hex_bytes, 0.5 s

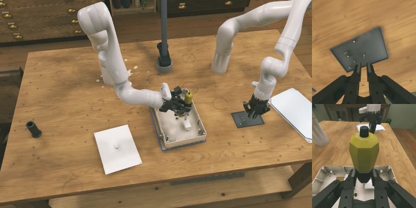R 136 972 744, 84 51 19, 23 -1 -97, 32. L 488 1070 762, -2 100 -8, 98 0 -22, 13. Camera 1131, 0 79 61, 100 0 0

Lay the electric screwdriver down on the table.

7FF8007FF800800800B7F8097F88587F48577CCD90
